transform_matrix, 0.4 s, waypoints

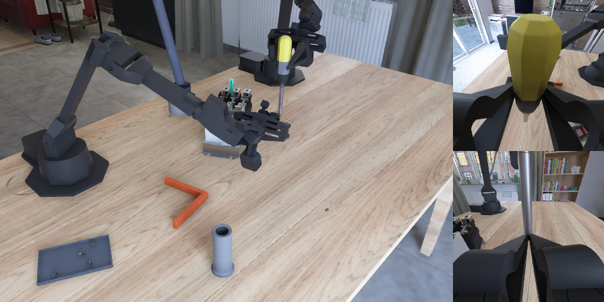R 442 -41 146, -15 96 -22, 99 16 4, 1. L 436 -24 285, 22 -87 -45, -97 -23 -2, 29. Camera 1019 -832 664, -59 60 -54, 72 69 -1
right matrix: -0.074 0.986 -0.148 0.442 0.215 0.161 0.963 -0.041 0.974 0.040 -0.224 0.146; gripper: 0.001
left matrix: 0.090 -0.972 0.216 0.436 -0.441 -0.234 -0.867 -0.024 0.893 -0.017 -0.450 0.285; gripper: 0.029

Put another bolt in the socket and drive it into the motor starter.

right matrix: -0.074 0.987 -0.145 0.443 0.216 0.158 0.964 -0.042 0.974 0.040 -0.225 0.145
left matrix: 0.087 -0.972 0.219 0.438 -0.447 -0.234 -0.863 -0.023 0.890 -0.023 -0.455 0.284; gripper: 0.019
